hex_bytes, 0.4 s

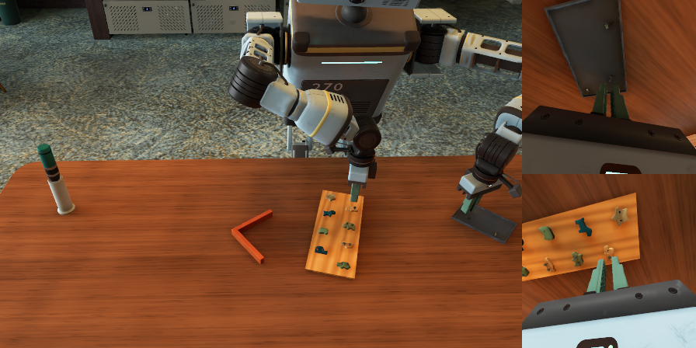R 259 830 938, 0 100 0, 24 0 97, 12. L 576 857 916, -3 100 7, -91 0 -41, 8. Base. Camera 893, 0 63 78, 100 0 0

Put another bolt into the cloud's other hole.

800800800800800800E318098068C97F77FB785D9E800800800
